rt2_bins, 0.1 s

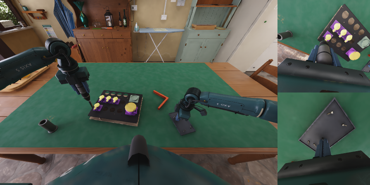R 416 -244 16, 1 4 -100, -96 29 0, 2. L 458 286 211, 1 0 -100, 26 -96 0, 35. Base. Head 0 44. Camera 112 0 536, 72 0 -70, 0 -100 0

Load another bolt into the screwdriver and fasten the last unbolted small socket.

0 128 128 128 128 128 128 255 128 128 127 128 128 128 196 128 128 128 128 128
